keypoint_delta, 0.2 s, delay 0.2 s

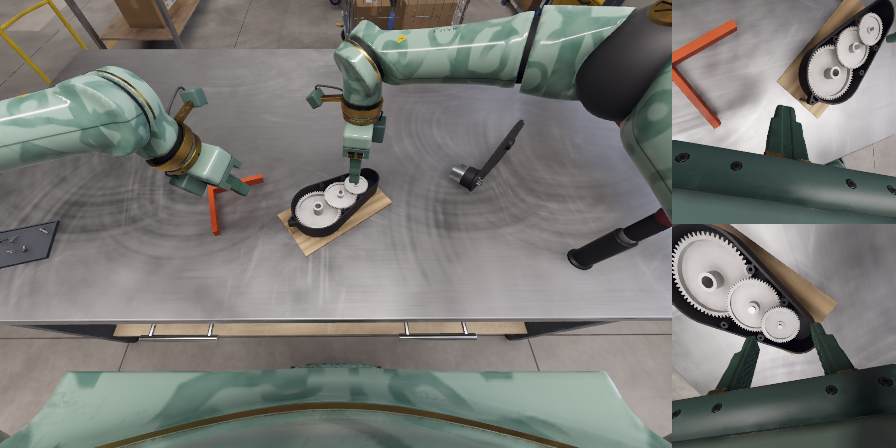R 43 416 383, 0 100 -4, 15 4 99, 59. L -171 376 292, 32 92 22, 88 -20 -44, 0. Base. Head 0 60. Camera 1284, 0 87 50, 100 0 0

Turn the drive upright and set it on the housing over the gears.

R500500500448502533553499467 L458491502466515481462513471 B500500500 E499499
